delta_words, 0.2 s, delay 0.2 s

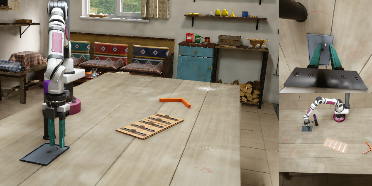R -260 452 1045, 1 100 -1, 96 -1 -29, 26. Camera 1242, 1 25 97, 100 -4 0

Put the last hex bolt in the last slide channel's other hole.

R down 4 away 2 tipaway 0 close 12
